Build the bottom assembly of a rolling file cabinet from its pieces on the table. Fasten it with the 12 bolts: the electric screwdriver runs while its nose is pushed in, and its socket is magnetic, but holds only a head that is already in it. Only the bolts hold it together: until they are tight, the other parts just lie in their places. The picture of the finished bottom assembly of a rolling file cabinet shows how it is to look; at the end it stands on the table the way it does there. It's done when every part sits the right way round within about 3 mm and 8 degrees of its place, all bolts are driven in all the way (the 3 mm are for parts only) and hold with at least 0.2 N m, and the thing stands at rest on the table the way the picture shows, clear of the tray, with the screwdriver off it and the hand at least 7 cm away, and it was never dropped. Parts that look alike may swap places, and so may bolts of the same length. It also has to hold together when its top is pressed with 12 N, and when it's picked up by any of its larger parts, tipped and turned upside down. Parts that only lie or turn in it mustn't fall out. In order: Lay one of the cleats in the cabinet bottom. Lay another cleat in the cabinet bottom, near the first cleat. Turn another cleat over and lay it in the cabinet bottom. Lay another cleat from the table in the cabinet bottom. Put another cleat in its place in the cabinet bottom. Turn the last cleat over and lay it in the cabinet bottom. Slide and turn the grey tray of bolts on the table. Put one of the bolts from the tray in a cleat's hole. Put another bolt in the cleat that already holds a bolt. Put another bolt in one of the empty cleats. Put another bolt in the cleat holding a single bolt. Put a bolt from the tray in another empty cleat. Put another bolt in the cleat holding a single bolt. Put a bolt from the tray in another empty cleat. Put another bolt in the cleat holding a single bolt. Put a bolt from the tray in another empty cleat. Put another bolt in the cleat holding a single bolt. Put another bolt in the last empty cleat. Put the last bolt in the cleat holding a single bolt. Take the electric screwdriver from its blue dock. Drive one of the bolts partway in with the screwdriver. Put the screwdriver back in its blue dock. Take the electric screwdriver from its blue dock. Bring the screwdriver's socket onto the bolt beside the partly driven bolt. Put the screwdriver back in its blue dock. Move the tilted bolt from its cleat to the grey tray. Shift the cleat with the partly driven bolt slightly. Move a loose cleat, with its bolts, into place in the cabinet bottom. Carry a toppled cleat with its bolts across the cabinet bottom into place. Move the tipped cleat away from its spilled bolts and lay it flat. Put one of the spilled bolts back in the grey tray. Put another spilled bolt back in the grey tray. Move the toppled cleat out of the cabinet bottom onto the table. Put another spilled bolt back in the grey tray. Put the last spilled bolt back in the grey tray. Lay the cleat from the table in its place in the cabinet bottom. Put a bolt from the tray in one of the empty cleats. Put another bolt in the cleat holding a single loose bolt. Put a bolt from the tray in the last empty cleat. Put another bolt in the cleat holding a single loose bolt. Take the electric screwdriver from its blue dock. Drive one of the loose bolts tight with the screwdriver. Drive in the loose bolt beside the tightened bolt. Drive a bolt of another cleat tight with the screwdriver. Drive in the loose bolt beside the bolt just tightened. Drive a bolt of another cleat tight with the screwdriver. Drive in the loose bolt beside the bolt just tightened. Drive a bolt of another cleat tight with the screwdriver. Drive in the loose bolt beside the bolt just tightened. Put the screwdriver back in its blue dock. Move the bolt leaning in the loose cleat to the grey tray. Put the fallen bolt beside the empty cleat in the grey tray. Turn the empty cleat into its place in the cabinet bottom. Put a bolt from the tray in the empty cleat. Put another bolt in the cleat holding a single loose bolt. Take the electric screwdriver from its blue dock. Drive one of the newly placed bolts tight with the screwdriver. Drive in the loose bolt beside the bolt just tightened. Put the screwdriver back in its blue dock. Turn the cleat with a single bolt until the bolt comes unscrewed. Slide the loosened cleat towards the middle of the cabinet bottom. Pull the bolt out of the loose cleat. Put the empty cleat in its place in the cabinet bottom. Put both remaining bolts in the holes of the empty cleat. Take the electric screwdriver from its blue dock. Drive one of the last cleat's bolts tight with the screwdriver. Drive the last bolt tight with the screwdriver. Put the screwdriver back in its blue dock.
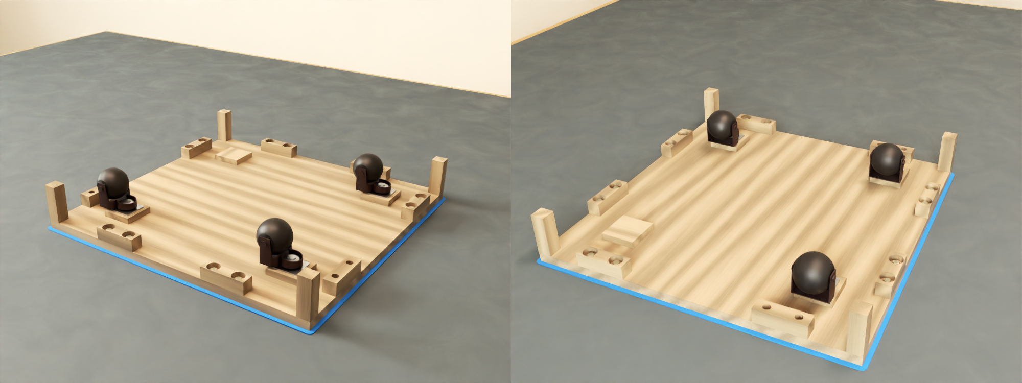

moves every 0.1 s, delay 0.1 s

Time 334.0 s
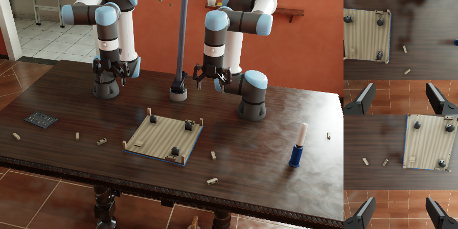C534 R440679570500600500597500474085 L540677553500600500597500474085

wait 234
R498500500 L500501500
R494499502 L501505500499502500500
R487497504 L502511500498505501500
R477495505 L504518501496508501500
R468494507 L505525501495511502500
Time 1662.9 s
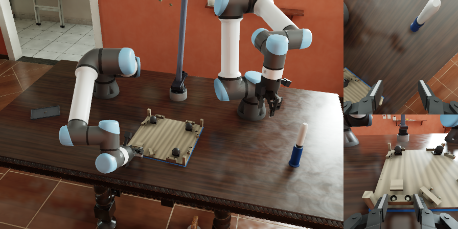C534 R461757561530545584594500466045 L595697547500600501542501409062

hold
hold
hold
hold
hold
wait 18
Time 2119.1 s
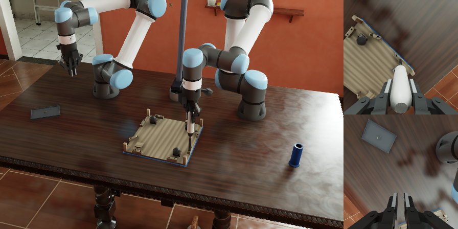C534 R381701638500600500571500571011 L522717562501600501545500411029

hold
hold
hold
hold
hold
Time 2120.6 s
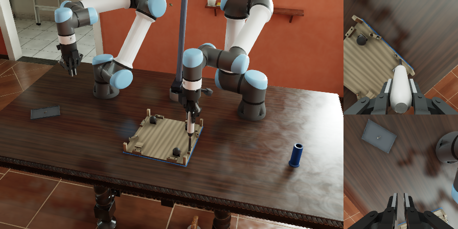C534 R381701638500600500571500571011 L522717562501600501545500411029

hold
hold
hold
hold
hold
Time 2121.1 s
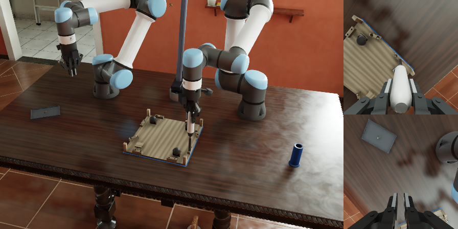C534 R381701638500600500571500571011 L522717562501600501545500411029

hold
hold
hold
hold
hold
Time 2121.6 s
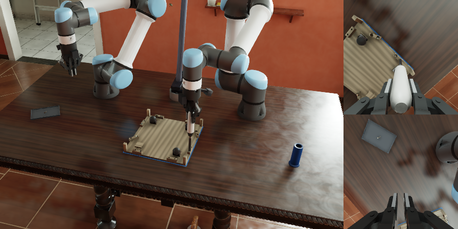C534 R381701638500600500571500571011 L522717562501600501545500411029

hold
hold
hold
hold
hold
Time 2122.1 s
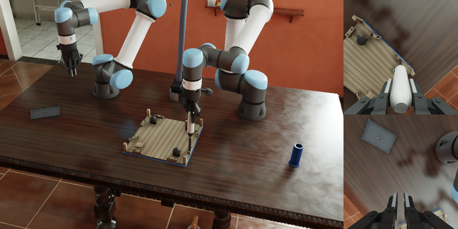C534 R381701638500600500571500571011 L522717562501600501545500411029

hold
hold
hold
hold
hold
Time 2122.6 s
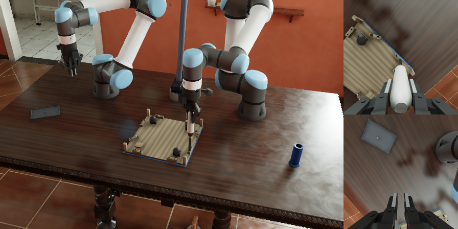C534 R381701638500600500571500571011 L522717562501600501545500411029

hold
hold
hold
hold
hold
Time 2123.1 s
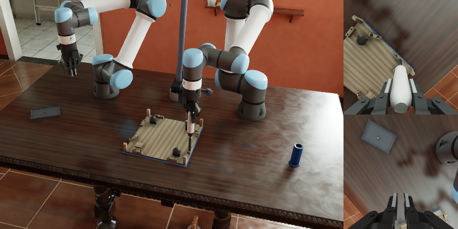C534 R381701638500600500571500571011 L522717562501600501545500411029

hold
hold
hold
hold
hold
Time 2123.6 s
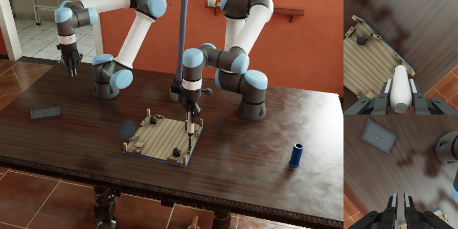C534 R381701638500600500571500571011 L522717562501600501545500411029

hold
hold
hold
hold
L499501501
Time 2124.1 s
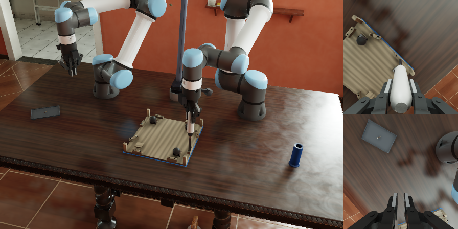C534 R381701638500600500571500571011 L522717562501600501545500411029

hold
hold
hold
hold
hold
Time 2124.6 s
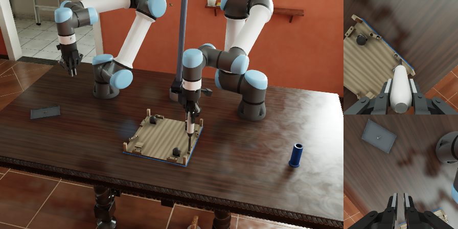C534 R381701638500600500571500571011 L521717563501600500545500411029

L500499500
hold
hold
hold
hold
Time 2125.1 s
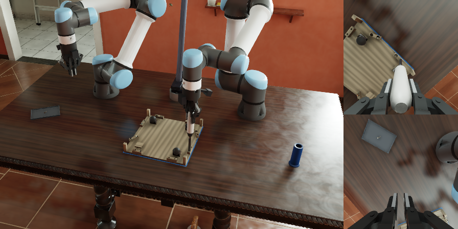C534 R381701638500600500571500571011 L521717563501600500545500411029

hold
hold
hold
hold
hold
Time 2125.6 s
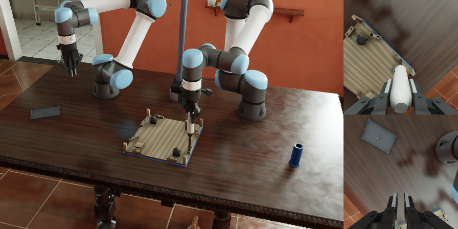C534 R381701638500600500571500571011 L521717563501600500545500411029

hold
hold
hold
hold
hold
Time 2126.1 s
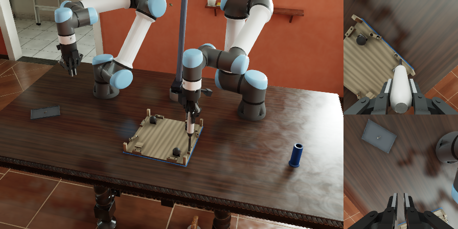C534 R381701638500600500571500571011 L521717563501600500545500411029

hold
hold
hold
hold
hold
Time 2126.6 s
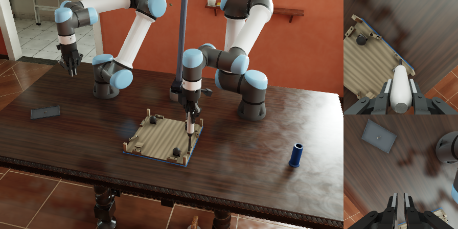C534 R381701638500600500571500571011 L521717563501600500545500411029

hold
hold
hold
hold
hold
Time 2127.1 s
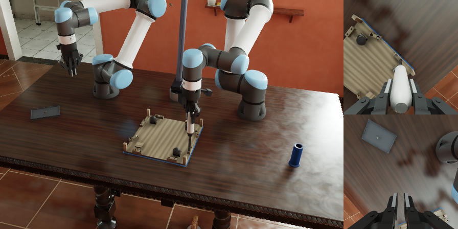C534 R381701638500600500571500571011 L521717563501600500545500411029

hold
hold
hold
hold
hold
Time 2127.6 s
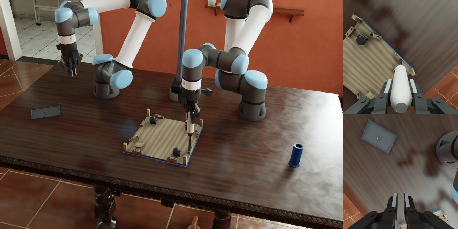C534 R381701638500600500571500571011 L521717563501600500545500411029

hold
hold
hold
hold
hold
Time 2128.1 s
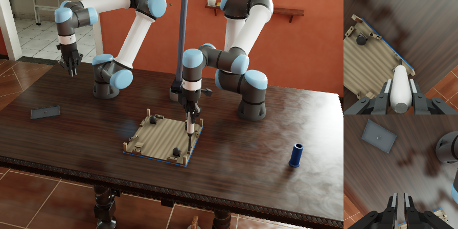C534 R381701638500600500571500571011 L521717563501600500545500411029

hold
hold
hold
hold
hold
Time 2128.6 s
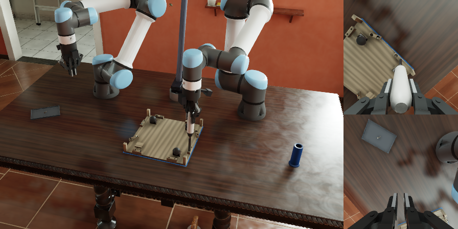C534 R381701638500600500571500571011 L521717563501600500545500411029

hold
hold
hold
hold
hold
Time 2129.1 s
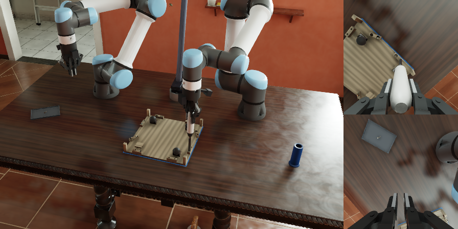C534 R381701638500600500571500571011 L521717563501600500545500411029

hold
hold
hold
L500500500
L500505500
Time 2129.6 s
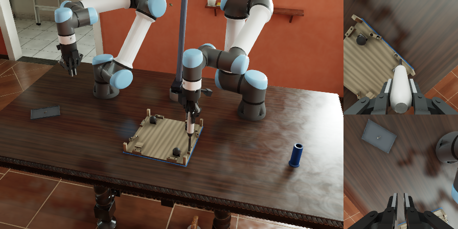C534 R381701638500600500571500571011 L521717563501600500545500411029

L500509501
L501510501
L501506501
hold
hold
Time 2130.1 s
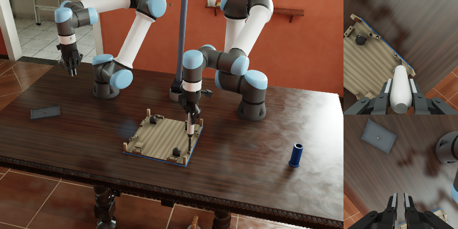C534 R381701638500600500571500571011 L521719562501600500545500411029

hold
L500506501
hold
L501506501
hold
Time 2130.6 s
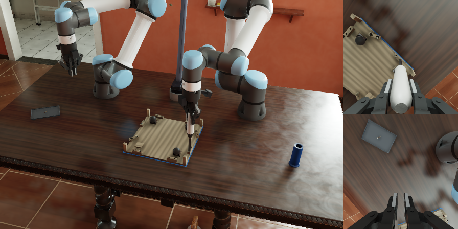C534 R381701638500600500571500571011 L521719562501600500545500411029

hold
L500506501
L500507501
hold
L501506501
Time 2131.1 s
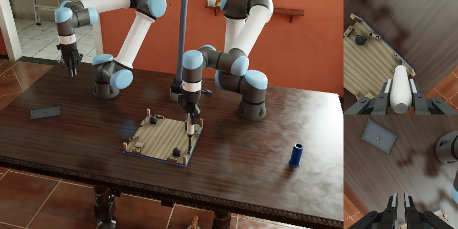C534 R381701638500600500571500571011 L521719562501600500545500411029

hold
hold
hold
hold
hold
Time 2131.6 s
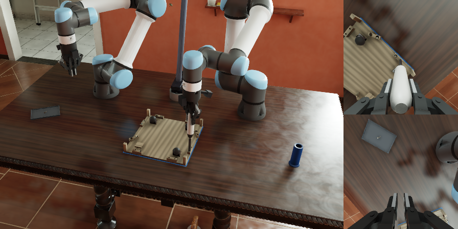C534 R381701638500600500571500571011 L521719563501600500545500411029

hold
hold
hold
hold
L500502501
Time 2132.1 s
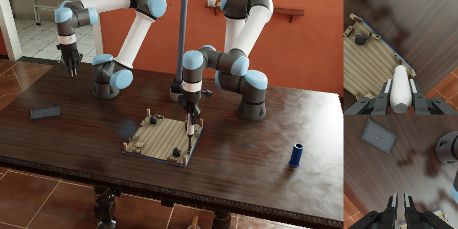C534 R381701638500600500571500571011 L521719563501600500545500411029

L500498501
L500495500
L500494500
L500493500
hold
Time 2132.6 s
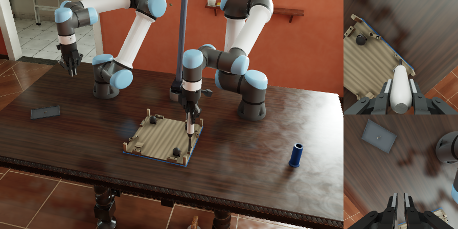C534 R381701638500600500571500571011 L521717563501600500545500411029

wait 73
L500500499
hold
hold
hold
hold
hold
hold
hold
hold
hold
hold
L500501500
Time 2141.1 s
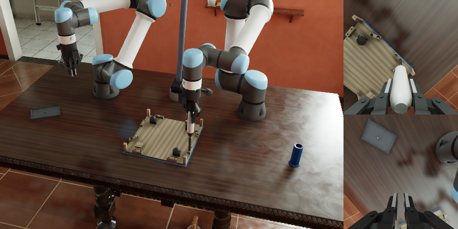C534 R381701638500600500571500571011 L521717562501600500545500411029

L500504500
L500506500
L500506500
L500507500
hold
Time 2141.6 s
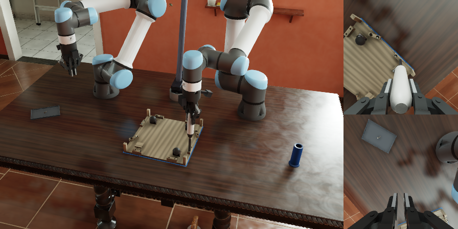C534 R381701638500600500571500571011 L521719562501600501545500411029

hold
hold
L501505501
hold
L501506501
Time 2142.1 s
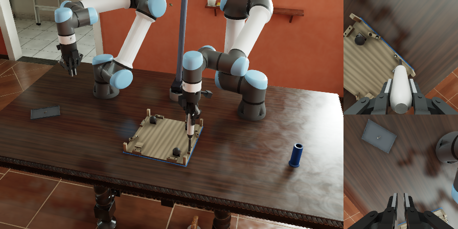C534 R381701638500600500571500571011 L521719562500600500545500411029

hold
hold
hold
hold
hold
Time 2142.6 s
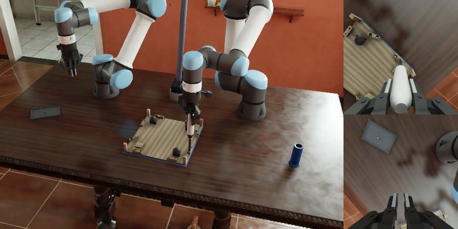C534 R381701638500600500571500571011 L521720562500600500545500411029

L500506501
hold
hold
L501506501
hold
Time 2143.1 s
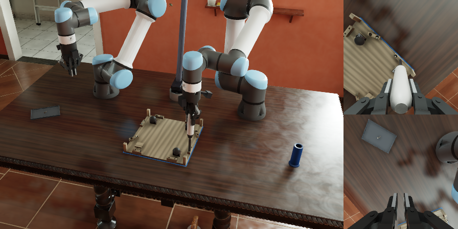C534 R381701638500600500571500571011 L521720562501600500545500411029

hold
hold
L501506501
hold
hold
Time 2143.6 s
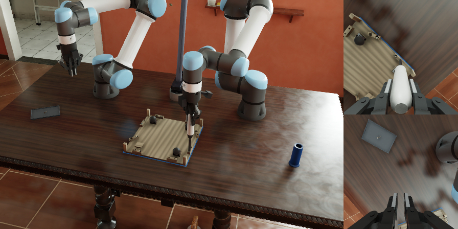C534 R381701638500600500571500571011 L522720562500600500545500411029

L500506501
hold
hold
L501506501
hold
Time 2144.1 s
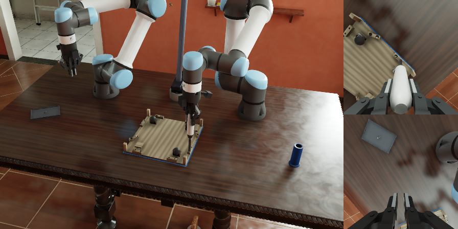C534 R381701638500600500571500571011 L521720562500600500545500411029

L501507501
hold
L501506501
hold
hold
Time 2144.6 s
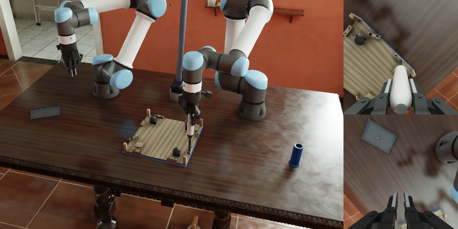C534 R381701638500600500571500571011 L521720563500600500545500411029

hold
hold
hold
hold
hold
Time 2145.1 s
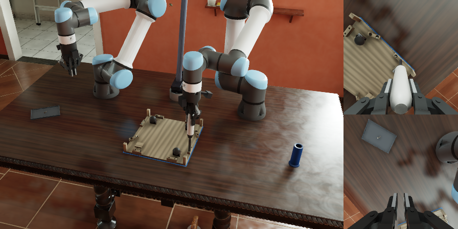C534 R381701638500600500571500571011 L521720563500600500545500411029

hold
hold
hold
hold
hold
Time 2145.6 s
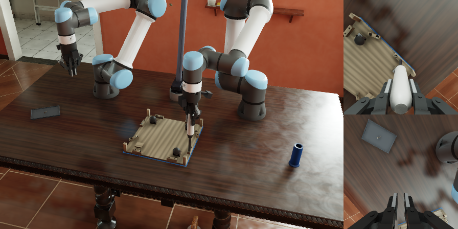C534 R381701638500600500571500571011 L521720563500600500545500411029

hold
hold
hold
hold
hold
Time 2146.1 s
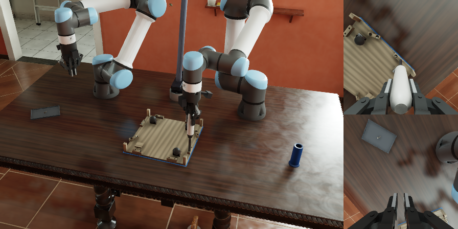C534 R381701638500600500571500571011 L521720563500600500545500411029

hold
hold
hold
hold
hold
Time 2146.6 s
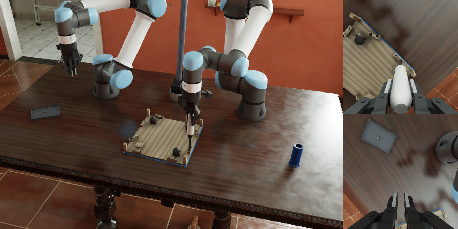C534 R381701638500600500571500571011 L521720563500600500545500411029

hold
hold
hold
hold
hold
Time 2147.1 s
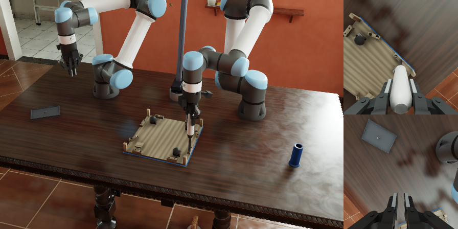C534 R381701638500600500571500571011 L521720563500600500545500411029

hold
hold
hold
hold
hold
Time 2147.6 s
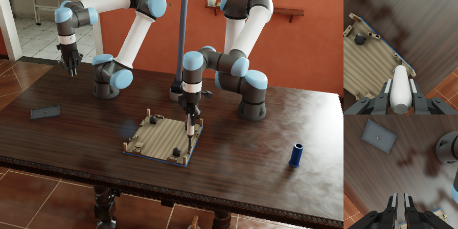C534 R381701638500600500571500571011 L521720563500600500545500411029

hold
hold
hold
hold
hold
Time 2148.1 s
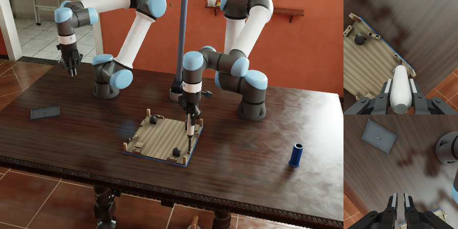C534 R381701638500600500571500571011 L521720563500600500545500411029

hold
hold
hold
hold
hold
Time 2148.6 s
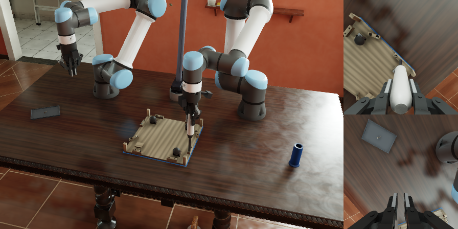C534 R381701638500600500571500571011 L521720563500600500545500411029

hold
hold
hold
hold
hold
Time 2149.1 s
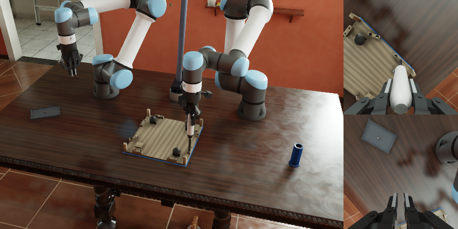C534 R381701638500600500571500571011 L521720563500600500545500411029

hold
L501503501
L501499501
L500494501
L500490500
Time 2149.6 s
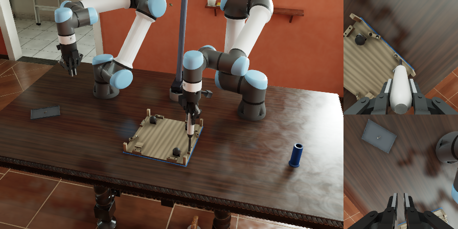C534 R381701638500600500571500571011 L521719563500600500545500411029

L500486502
L499486506
L498490510500500499500
L497494513
L498497511
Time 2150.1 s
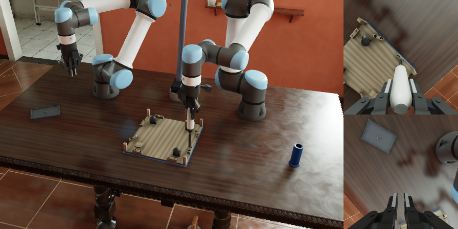C534 R381701638500600500571500571011 L521713566502600500545499411029

L499499506
L500499501500500500500
hold
hold
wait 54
L501500501
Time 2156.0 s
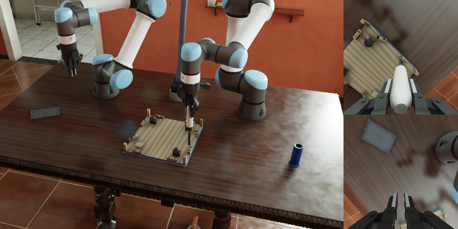C534 R381701638500600500571500571011 L521713568502600500545499411029

L502502502
L504503502
L504504502
L503504502
L502504501
